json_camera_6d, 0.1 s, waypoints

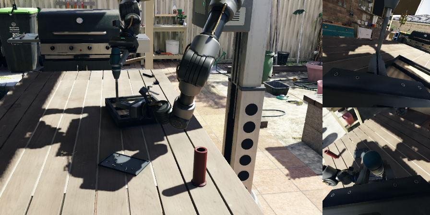R -181 -180 1244, -27 84 -46, -94 -13 31, 36. L -175 -14 1301, -87 -16 46, 49 -29 82, 2. Base. Camera 543, 2 -94 -34
{"right": {"position": [-0.181, -0.180, 1.244], "rotation": [-0.202, -0.518, -0.831, -0.940, -0.135, 0.312], "gripper": 0.036}, "left": {"position": [-0.175, -0.014, 1.301], "rotation": [-0.003, -0.943, -0.334, 0.487, -0.293, 0.823], "gripper": 0.002}, "base": [0.000, 0.000, 0.000]}

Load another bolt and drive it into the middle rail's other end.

{"right": {"position": [-0.181, -0.180, 1.244], "rotation": [-0.206, -0.519, -0.829, -0.939, -0.133, 0.317], "gripper": 0.000}, "left": {"position": [-0.175, -0.015, 1.300], "rotation": [-0.010, -0.945, -0.326, 0.486, -0.290, 0.824], "gripper": 0.005}, "base": [0.000, 0.000, 0.000]}
